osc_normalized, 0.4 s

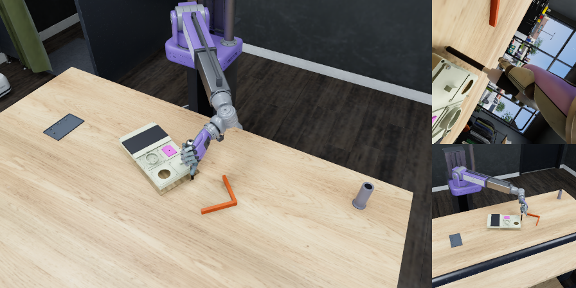R 772 389 139, 52 -81 -29, 83 56 -7, 0, tips 65 95 79, 21 43 86, 5 35 82, -11 34 78, -28 40 74. Base. Camera 1425 892 1021, -62 -33 -71, -48 88 1

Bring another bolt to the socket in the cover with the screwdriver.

[-0.001, 0.002, -0.007, 0.000, 0.000, 0.000, 1.00, 0.000, 0.000, 0.000, 0.000, 0.000, 0.000, 0.000, 0.000, 0.000, 0.000, 0.000, 0.000, 0.000, 0.000, 0.000, 0.000, 0.000, 0.000]
